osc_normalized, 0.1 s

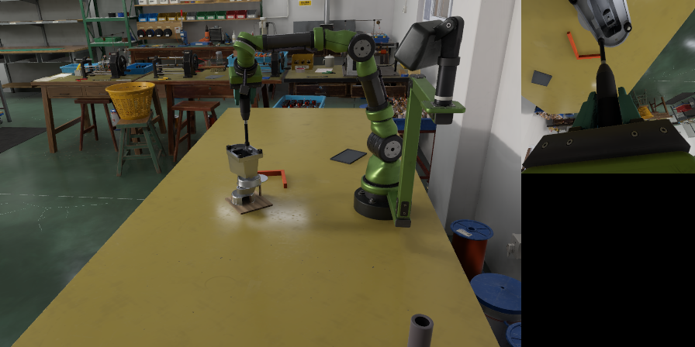R 441 -46 347, 18 -54 -82, 95 32 -1, 37. Camera 173 1244 648, 16 -91 -39, -99 -16 -4

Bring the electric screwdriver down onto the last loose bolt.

[-0.001, 0.001, 0.017, 0.000, 0.000, 0.000, 1.00]
